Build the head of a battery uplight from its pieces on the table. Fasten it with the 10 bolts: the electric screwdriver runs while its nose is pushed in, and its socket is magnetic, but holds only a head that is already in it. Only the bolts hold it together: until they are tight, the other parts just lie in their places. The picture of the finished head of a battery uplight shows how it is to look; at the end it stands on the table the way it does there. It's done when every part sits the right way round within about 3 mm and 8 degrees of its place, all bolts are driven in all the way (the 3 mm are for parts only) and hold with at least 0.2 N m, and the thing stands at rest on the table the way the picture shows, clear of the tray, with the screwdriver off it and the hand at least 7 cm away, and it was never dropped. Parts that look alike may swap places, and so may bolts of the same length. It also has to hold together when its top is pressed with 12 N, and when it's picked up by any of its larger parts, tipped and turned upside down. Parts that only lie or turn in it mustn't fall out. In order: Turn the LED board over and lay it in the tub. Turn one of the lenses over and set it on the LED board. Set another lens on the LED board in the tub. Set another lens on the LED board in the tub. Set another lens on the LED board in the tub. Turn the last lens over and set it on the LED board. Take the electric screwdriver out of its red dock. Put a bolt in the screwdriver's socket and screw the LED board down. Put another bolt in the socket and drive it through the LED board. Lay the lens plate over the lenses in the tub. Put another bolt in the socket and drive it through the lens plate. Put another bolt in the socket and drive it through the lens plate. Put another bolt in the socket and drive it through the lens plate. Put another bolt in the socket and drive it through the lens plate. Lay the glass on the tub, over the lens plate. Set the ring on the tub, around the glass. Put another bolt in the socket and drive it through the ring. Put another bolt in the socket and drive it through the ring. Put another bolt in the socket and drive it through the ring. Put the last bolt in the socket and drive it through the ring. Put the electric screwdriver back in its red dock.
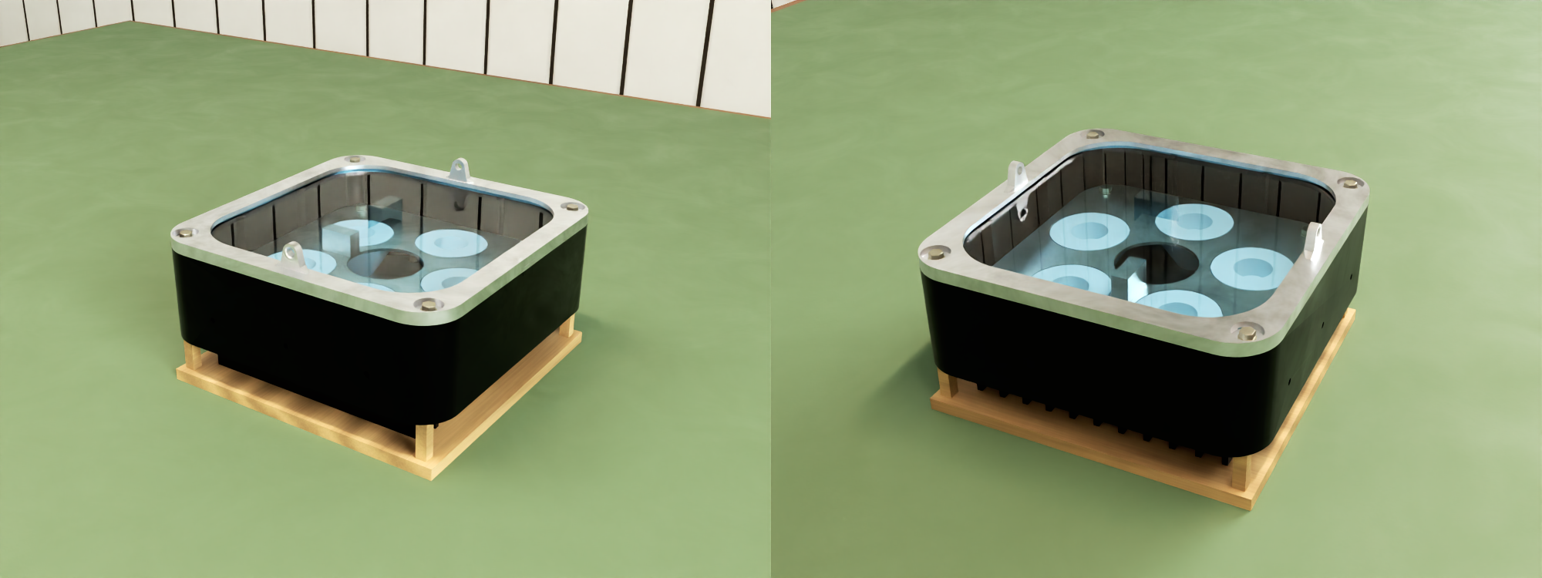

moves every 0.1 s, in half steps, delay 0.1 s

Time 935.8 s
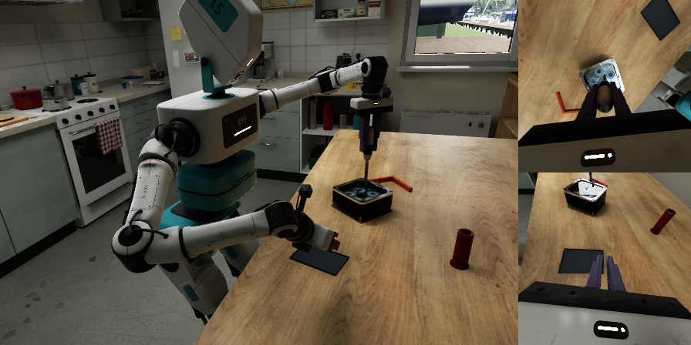C522 R538635441549569553573501432012e430598401 L588603532500600499407499463029e563556604

R428482423471500528500 L525506593502456501500
R428482423471498528500 L524504586502460501500
R430482424470498530500 L520508572502466501500
R430482424470498530500 L512512554501474498500
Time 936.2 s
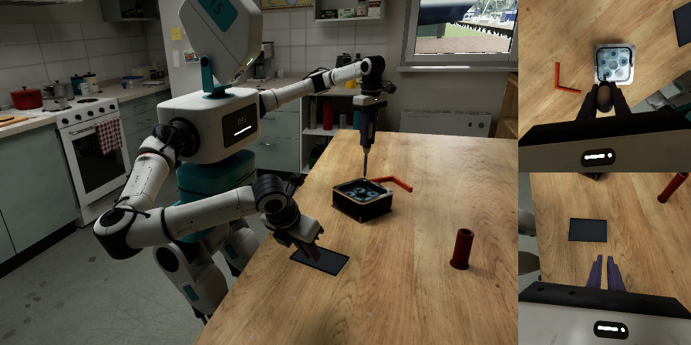C522 R523631424533588535573500431012e427589398 L593605552499600499424499436029e558559617

R428482423470498530500 L509514534501482498500
R425480423470500530500 L505512516
R431482426472500526500 L502508505
R439484436476498523500
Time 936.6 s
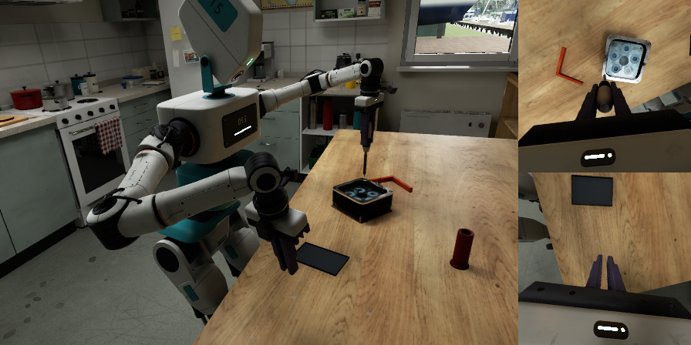C522 R507626407513598513572500431012e425583397 L595608559500600499431499428029e556560621

R452488449482498520500 L500498500500500500500
R467492464488500514500
R482496479491500509500
R491498491
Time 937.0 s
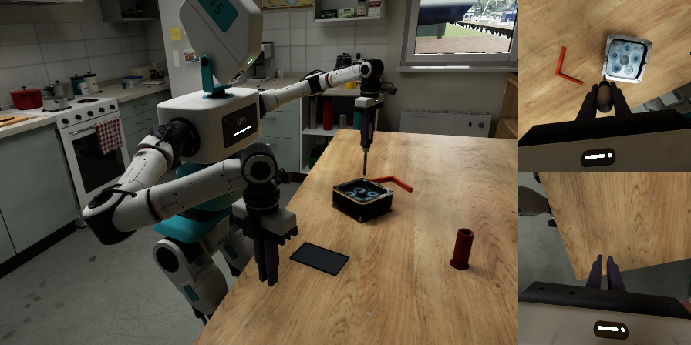C522 R498624397501600502572501431012e425582397 L595608559500600499431499428029e556561621

hold
hold
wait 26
L499500502
L494506506
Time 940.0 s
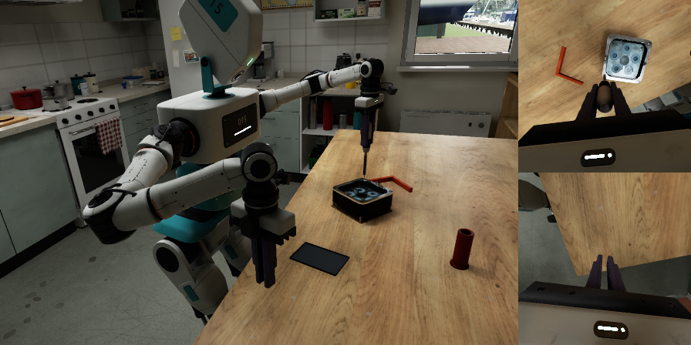C522 R497623397500600500573501431012e425582397 L595608559500600499431499428029e556561621

L491510509
L494510506
L499510502
L500508500
